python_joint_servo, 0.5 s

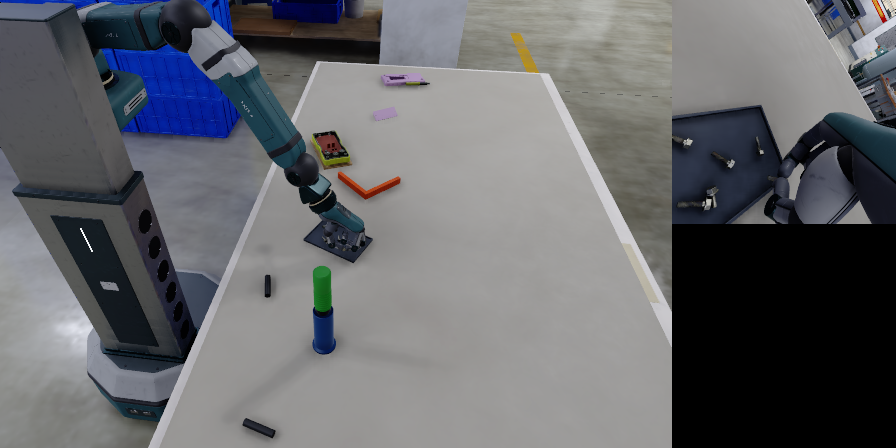R joints 106 72 73 0 -20, -122 -644 778, -19 7 -98, 0 -100 -7, 0, tips 18 36 106, 19 54 108, 6 45 63. Torso joints 710. Base. Camera -894 -726 1551, 74 10 -66, 13 -99 0
arm.servo_j([1.851, 1.259, 1.278, 0.001, -0.349])
arm.gripper.move(0.000)
arm.move_thumb(0.018, 0.036, 0.106)
arm.move_index(0.019, 0.054, 0.108)
arm.move_middle(0.006, 0.045, 0.063)
torso.move(0.710)
base.move(0.000, 0.000, 0.000)

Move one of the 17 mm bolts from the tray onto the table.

arm.servo_j([1.850, 1.235, 1.290, 0.024, -0.338])
arm.gripper.move(0.001)
arm.move_thumb(0.019, 0.040, 0.104)
arm.move_index(0.020, 0.050, 0.105)
